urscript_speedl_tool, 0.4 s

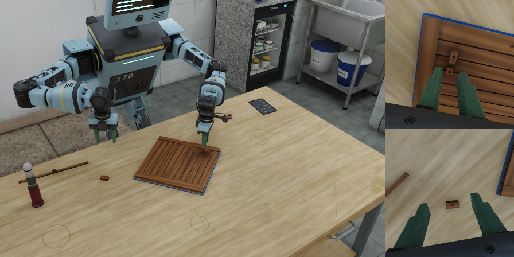R -345 986 1321, 0 100 1, 100 0 3, 57. L 84 1059 1422, -1 100 0, -30 0 -95, 22. Base. Camera 1143, 1 57 82, 100 -3 0

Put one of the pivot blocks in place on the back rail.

speedl(in_tool([-0.149, -0.019, 0.145, 0.01, -0.01, 0.36]), a=5) # right
rq_move(122) # right
speedl(in_tool([0.000, 0.000, 0.000, 0.00, 0.00, 0.00]), a=5) # left
rq_move(205) # left
set_base([0.000, 0.000, 0.000])
